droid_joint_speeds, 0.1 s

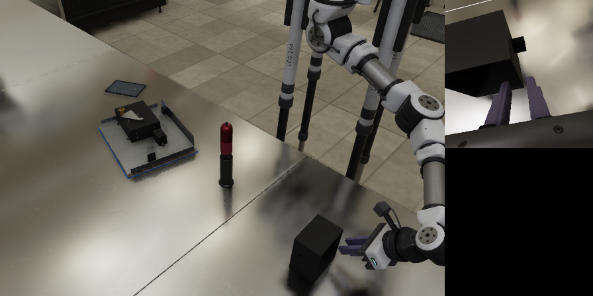R joints -71 75 91 55 61 101 114, 693 287 78, -12 -70 -70, -99 17 0, 22. Torso joints 673. Base. Camera 1323 340 856, -64 -42 -64, -55 83 0

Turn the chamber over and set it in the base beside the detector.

[-0.08, -0.10, 0.06, 0.24, 0.06, -0.15, -0.10, 0.80, 0.000, 0.000, 0.000, 0.00]
